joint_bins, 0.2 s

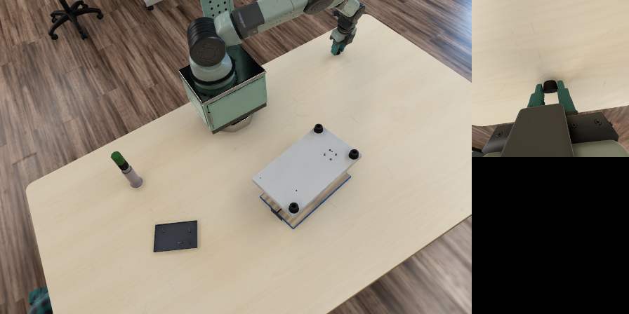R joints -70 73 31 72 -27 43 102, -15 558 31, -20 0 -98, 0 -100 1, 29. Camera 894 -322 1084, -53 18 -83, 49 86 -13

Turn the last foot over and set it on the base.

108 121 110 131 113 128 154 3
